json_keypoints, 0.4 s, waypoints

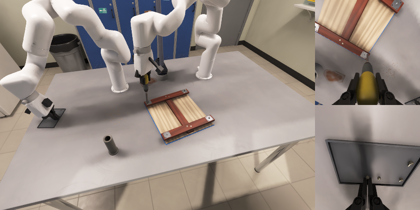R 275 -710 31, 4 24 -97, -99 15 0, 2. L 308 -166 225, 0 -1 -100, 68 -73 0, 34. Camera 940 -231 658, -69 14 -71, 22 98 -2
{"right": {"points": [271.1, -739.2, 147.0, 286.2, -711.9, 30.6, 264.6, -708.6, 30.6]}, "left": {"points": [308.0, -165.1, 344.9, 326.0, -185.7, 225.0, 289.2, -145.9, 224.9]}}

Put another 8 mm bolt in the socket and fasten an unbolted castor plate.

{"right": {"points": [271.4, -736.2, 168.7, 285.6, -708.5, 52.4, 265.7, -705.9, 52.3]}, "left": {"points": [307.0, -165.3, 342.8, 313.4, -173.3, 222.8, 299.8, -158.7, 222.8]}}
